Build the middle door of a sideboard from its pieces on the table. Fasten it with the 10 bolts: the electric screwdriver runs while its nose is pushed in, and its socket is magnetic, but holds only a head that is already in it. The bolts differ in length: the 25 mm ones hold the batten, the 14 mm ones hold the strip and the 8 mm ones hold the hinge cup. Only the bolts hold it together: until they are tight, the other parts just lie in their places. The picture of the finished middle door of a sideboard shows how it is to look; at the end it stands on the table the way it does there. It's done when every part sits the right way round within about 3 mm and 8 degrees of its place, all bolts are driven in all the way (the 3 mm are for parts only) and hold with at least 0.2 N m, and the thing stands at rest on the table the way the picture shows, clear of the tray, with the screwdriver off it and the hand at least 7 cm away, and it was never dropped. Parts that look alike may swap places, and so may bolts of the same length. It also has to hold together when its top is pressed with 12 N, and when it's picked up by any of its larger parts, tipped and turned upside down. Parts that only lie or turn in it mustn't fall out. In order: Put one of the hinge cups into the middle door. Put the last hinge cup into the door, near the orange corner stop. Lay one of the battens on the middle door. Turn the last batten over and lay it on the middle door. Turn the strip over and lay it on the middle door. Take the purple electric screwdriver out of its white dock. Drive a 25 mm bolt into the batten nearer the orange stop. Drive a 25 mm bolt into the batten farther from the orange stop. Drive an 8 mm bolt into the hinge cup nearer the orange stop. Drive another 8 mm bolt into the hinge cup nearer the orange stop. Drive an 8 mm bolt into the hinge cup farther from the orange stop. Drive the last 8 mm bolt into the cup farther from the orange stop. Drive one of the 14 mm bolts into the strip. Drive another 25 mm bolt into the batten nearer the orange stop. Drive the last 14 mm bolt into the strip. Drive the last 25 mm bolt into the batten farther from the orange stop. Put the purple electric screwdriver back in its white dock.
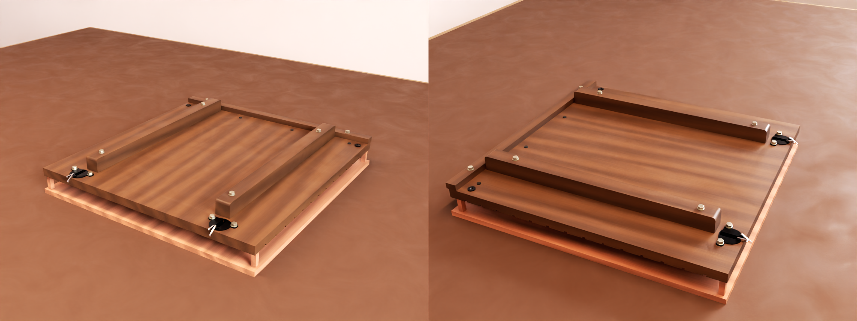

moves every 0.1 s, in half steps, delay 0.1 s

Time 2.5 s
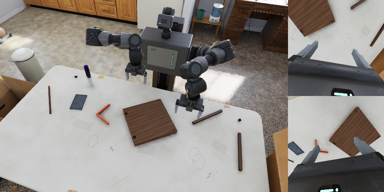C550 R485721475500600500595500469110e426649493 L555706397500600500595500469110e595639445

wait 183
R500496500 L500496500
R500486500 L500486500e500486500
R500472500e500472500 L500472500e501470498
R499458502e501458498 L499458502e503456499
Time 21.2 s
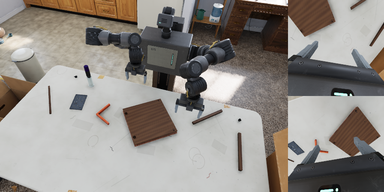C550 R485719475500600500595500469110e426648493 L555704396500600500595500469110e594638445

R501448503e500448500 L501448503e501448498
R502440501e500438500 L502438501e501438498
R500434500e499432497 L500432500e501430498
R500432500e498428495 L498432499e502426495
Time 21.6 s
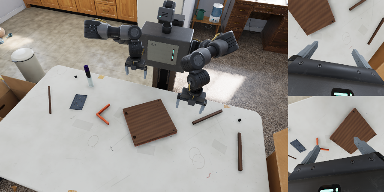C550 R485708475500600500595500469110e426638493 L555693397500600500595500469110e594628445

R500434500e497428492 L498434499e505424489
R499440502e495430487 L500440500e508426486
R500448500e494436484 L500448500e510430483
R500462500e493448481 L498460499e511442481
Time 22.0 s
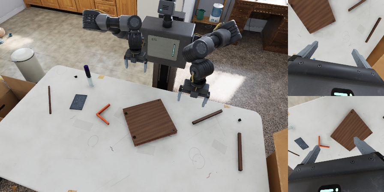C550 R485694475500600500595500469110e427626495 L555679397499600499595500469110e593616447

R500476500e493460481 L499474497e512456479
Re494476484 Le510472483
hold
hold
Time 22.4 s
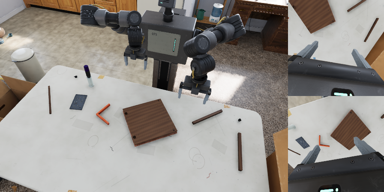C550 R485690475500600500595500469110e426618493 L555675396500600500595500469110e594608445

hold
hold
hold
R501498498 L502498501 B500500504
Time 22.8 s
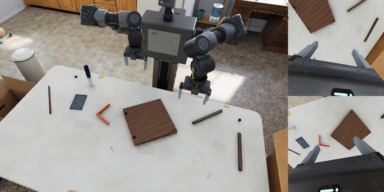C550 R485690475500600500595500469110e426618493 L555675396500600500595500469110e595608444

R507498494500498500500 L514500502500498500500 B500500516
R522498486500492500500 L540500503500492500500 B500500534
R539498478500488500500 L569500507500488500500 B500500550
R548498476499486502500 L585500512499486502500 B500500560
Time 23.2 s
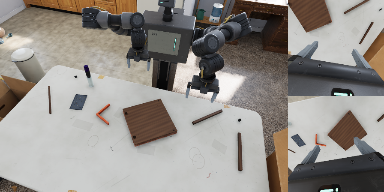C550 R492690470501600500598499479110e431618486 L569675399501600500598499479110e603608447

R545498483499488502500 L574500516499488502500 B500500566
R527500493500492500500 L545498516500492500500 B500500566
R507500499 L515496511 B500500561
R488500503 L485496500501502498500 B500500550
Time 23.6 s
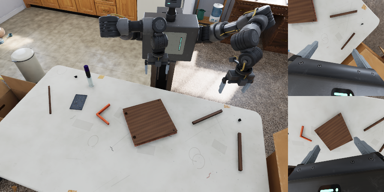C550 R519690460500600500600500505110e454618464 L612675412500600500600500506110e635607466

R474500504500506500500 L463498485500506500500 B500500536
R463500505500510500500 L446500473500510500500 B500500519
R455500508500514500500 L436500466500512500500
R454500510500512500500 L434500467501512498500
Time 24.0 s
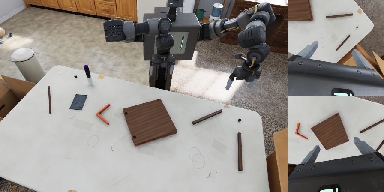C550 R522690459500600500600500510110e461618455 L618675416500600500600500510110e640607475

R464500508501510498500 L446498478501510498500
R482500505 L472498489
R498498504500502500500 L495500496499502502500
R505498502
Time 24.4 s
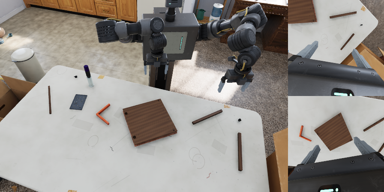C550 R515690461501600501600499504110e454619457 L608675411501600501600499504110e629608470

L504500500
hold
hold
hold
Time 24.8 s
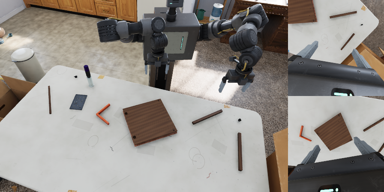C550 R516690461500600500600500504110e454619457 L608675411500600500600500504110e629608470

hold
hold
hold
hold
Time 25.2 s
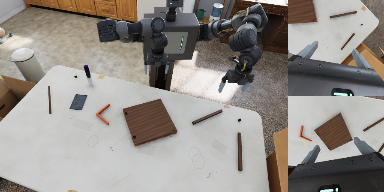C550 R516690461500600500600500504110e454619457 L608675411500600500600500504110e629608470

hold
hold
hold
hold
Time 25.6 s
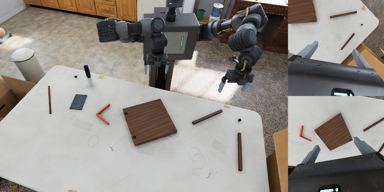C550 R515690461500600500600500504110e454619457 L608675411500600500600500504110e629608470

hold
hold
L500500500500500500466
L505506502
L513516506
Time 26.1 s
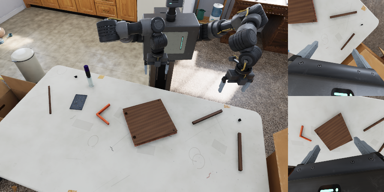C550 R516690461500600500600500504110e454619457 L608675411500600500600500504108e629608470

L524530511e533500511
L535544516500498500500e542498519
L545558521
L555570525500498500500e573526514
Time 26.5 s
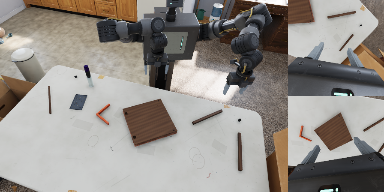C550 R516690461500600500600500504110e454619457 L614683414500600501600500504076e635608472

L561578526
L563580526500498500500
L560578527500496500500
L555572525
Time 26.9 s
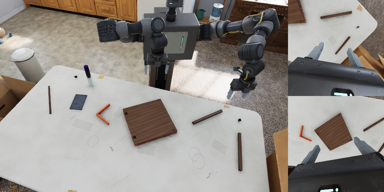C550 R516690461500600500600500504110e454619457 L626699419500600501600500506076e651616474

L554574527500498500500
L557576528500498500500
L559580529e564562518
L561580530500498500500
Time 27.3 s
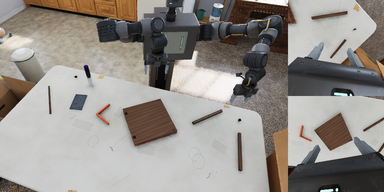C550 R515690461500600500600500504110e454619457 L638715425500600501600500507076e663625477

L561582530
L557580528500498500500e551560523
L556576528498496499500
L554572527e546566525
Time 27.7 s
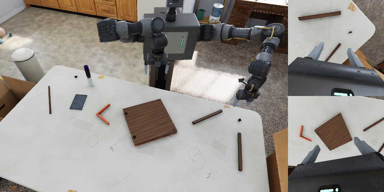C550 R516690461500600500600500504110e454619457 L651732431500600501600500509076e675638481

L556574528500498500500
L560578527500498500500e537566530
L562578528
L560576527500498500500e532564532
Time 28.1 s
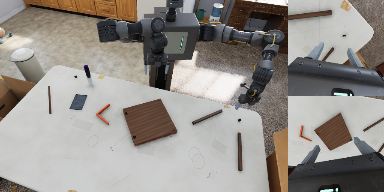C550 R516690461500600500600500504110e454619457 L663748437500600501599500510076e683652486

L555570525
L547562522498498499500
L535546516498498499500
L525530512
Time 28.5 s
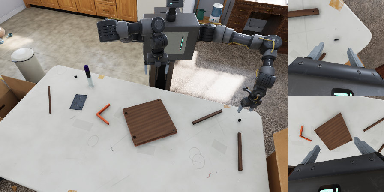C550 R516690461500600500600500504110e454619457 L673762442500600500599500511076e688662492

L513516506e506516507
hold
hold
hold
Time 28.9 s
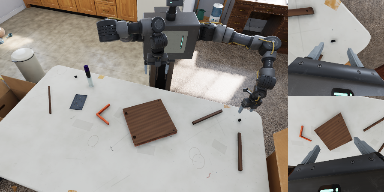C550 R516690461500600500600500503110e454618456 L676765443500600500599500512076e690666494

hold
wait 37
L500502500500498500460
L501508494500494500460
L500520487500488500460
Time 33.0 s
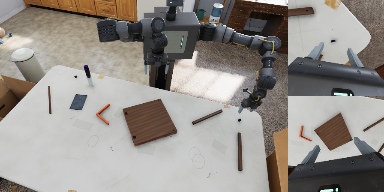C550 R516690461500600500600500504110e454618456 L676765443500600500599500512076e690666494

L500536476500478500460
L501550470500470500460
L502560466500468500465
L502564468500468500500
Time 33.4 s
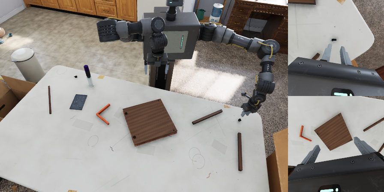C550 R516690461500600500600500504110e454618456 L676772438500600500596500527021e687670488

L500554480500478500500
L497538492498488499500
L497520503
L496508509
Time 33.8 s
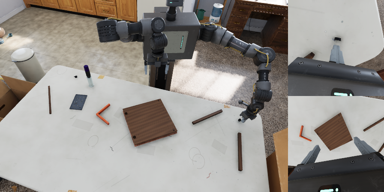C550 R516690461500600500600500504110e454618456 L676784434500600501591500542000e682678483

L495502511
L493500510
L495498511
L495498511
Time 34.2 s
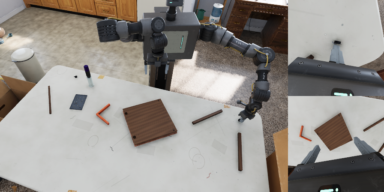C550 R516690461500600500600500504110e454618456 L675785436500600500590500543000e683678484

L496496509
L496494509
L497492507
L498490505e502488501
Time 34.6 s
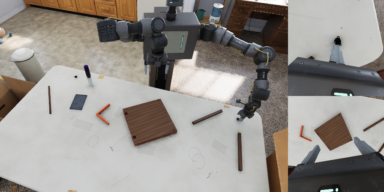C550 R516690461500600500600500504110e454618456 L674784438500600500591500542000e684678486

L497490503
L497492501
hold
hold
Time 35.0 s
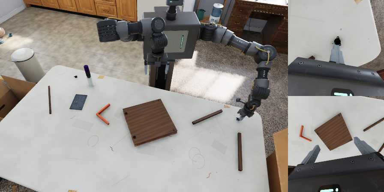C550 R516690461500600500600500504110e454618456 L674782438500600500591500543000e684676486

hold
L500498500
hold
hold
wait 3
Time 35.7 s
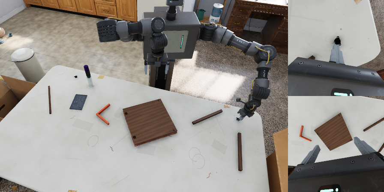C550 R516690461500600500600500504110e454618456 L674782438500600500591500543000e685675486

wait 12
L500500500500502500540
L499500502500512500540
L500498504500526500540
L498496508500550500540
L498494510500574500529
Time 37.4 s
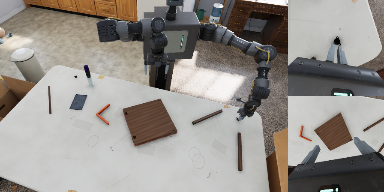C550 R516690461500600500600500504110e454618456 L674782439500600500594500534017e685675486

L498494514500588500500
L498496514500590500500
L499502513500578500500
L498508508500562500500
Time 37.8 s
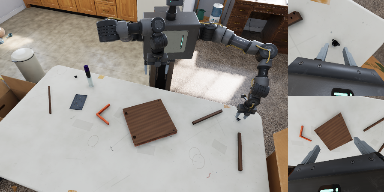C550 R516690461500600500600500504110e454618456 L673781441500600500597500477046e686673488

L500510504500540500500
L499510502500520500500
L499506502
hold
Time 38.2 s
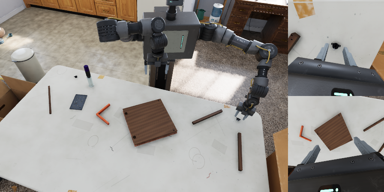C550 R516690461500600500600500504110e454618456 L673783442500600500585500447046e686673488

hold
L500500500
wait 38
L500500500
L500504500500502500500
